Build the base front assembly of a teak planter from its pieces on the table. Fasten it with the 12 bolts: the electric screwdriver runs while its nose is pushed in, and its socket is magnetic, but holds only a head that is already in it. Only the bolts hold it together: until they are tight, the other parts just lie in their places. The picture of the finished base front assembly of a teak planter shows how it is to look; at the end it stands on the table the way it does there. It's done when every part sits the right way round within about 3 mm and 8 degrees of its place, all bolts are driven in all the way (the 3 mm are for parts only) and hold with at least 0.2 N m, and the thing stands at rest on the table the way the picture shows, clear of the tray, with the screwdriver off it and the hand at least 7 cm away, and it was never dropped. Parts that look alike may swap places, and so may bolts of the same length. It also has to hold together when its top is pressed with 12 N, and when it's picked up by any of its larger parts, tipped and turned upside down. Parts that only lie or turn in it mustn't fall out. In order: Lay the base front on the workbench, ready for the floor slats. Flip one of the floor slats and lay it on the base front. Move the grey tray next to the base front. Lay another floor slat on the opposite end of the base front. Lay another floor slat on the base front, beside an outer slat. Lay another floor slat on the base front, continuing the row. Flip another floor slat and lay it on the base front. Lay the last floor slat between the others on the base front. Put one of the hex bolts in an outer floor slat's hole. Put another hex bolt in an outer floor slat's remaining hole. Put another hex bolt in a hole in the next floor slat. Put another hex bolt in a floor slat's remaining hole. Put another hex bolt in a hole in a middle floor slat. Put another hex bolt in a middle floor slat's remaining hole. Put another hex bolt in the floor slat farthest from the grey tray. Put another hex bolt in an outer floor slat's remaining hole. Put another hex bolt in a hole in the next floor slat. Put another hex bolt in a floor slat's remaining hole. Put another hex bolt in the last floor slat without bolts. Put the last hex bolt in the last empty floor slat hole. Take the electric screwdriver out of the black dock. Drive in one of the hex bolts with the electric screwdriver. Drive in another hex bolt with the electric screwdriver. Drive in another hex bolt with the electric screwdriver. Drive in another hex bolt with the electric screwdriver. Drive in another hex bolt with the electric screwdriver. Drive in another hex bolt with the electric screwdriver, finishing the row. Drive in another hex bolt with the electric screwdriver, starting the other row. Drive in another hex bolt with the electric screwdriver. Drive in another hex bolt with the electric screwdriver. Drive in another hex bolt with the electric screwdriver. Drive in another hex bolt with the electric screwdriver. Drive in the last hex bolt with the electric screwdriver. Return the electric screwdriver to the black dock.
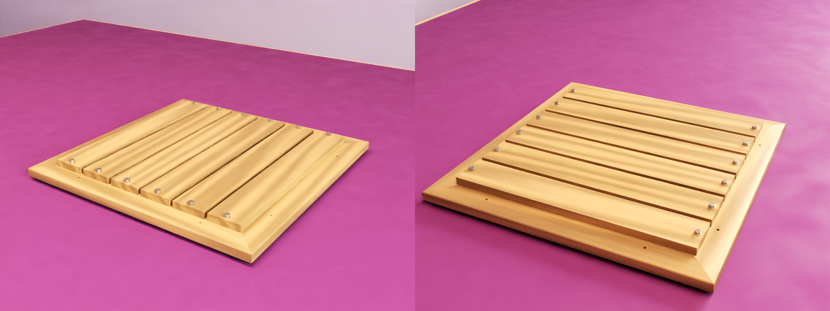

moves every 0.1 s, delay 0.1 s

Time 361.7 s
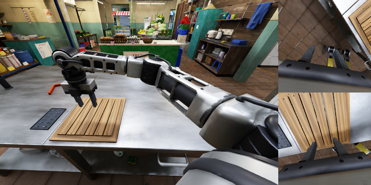C536 R442577328500600500600500497054e513533326 L397571262500600500583500555060e379538196 E467536

R535497504
R546495506
R551495506
R553495506500500500500
R554495507
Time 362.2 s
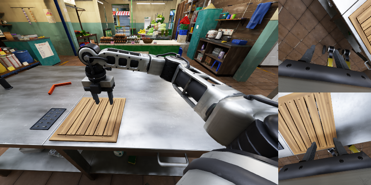C536 R463575331500600501600500497054e532534332 L397571262500600500584500555060e379538196 E467536

R554495507
R553496506
R552496506
R552496507
R549495506
